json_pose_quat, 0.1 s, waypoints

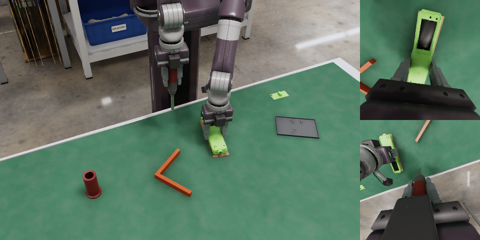R 355 -250 993, 0 1 -100, -21 -98 -1, 32. L 460 -138 800, 0 0 -100, 24 97 0, 49. Base. Camera 1165 -625 1682, -64 32 -69, 44 90 1
{"right": {"position": [0.355, -0.250, 0.993], "rotation": [0.004, -0.994, 0.108, 0.003], "gripper": 0.032}, "left": {"position": [0.460, -0.138, 0.800], "rotation": [0.001, -0.123, -0.992, 0.001], "gripper": 0.049}, "base": [0.000, 0.000, 0.000]}

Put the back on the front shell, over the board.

{"right": {"position": [0.355, -0.249, 0.993], "rotation": [0.003, -0.995, 0.104, 0.001], "gripper": 0.022}, "left": {"position": [0.460, -0.138, 0.796], "rotation": [0.002, -0.125, -0.992, 0.005], "gripper": 0.045}, "base": [0.000, 0.001, 0.000]}
